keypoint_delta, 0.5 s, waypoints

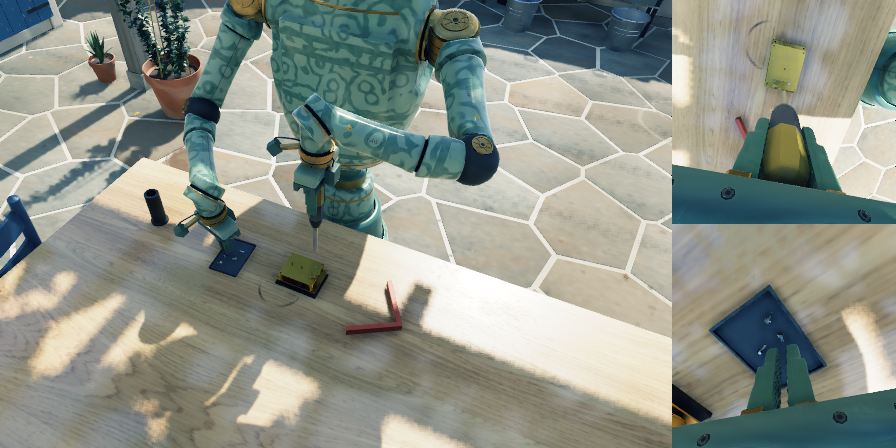R -254 945 814, 9 99 9, -74 0 67, 8. L -20 704 731, -1 100 1, 41 0 91, 31. Base. Camera 983, 2 72 69, 100 -3 0

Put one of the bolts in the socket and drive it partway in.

R500506501503500496497500502 L500499500488500472513500528 B500500500
